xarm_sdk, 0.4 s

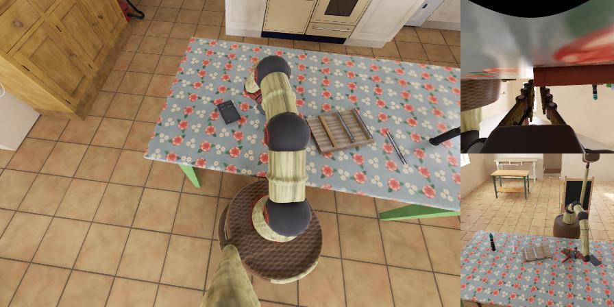R 442 -273 798, -88 -38 -29, 40 -92 0, 12. Base. Camera 36 170 1623, 38 -13 -92, -31 -95 0
arm.set_servo_cartesian([442.5, -272.7, 798.3, 179.7, 73.3, 23.3])
arm.set_gripper_position(77)
base.move(0.0, 0.0, 0.0)

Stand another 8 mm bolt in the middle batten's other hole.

arm.set_servo_cartesian([443.5, -273.6, 793.7, 179.7, 73.3, 23.3])
base.move(0.1, 0.2, 0.0)
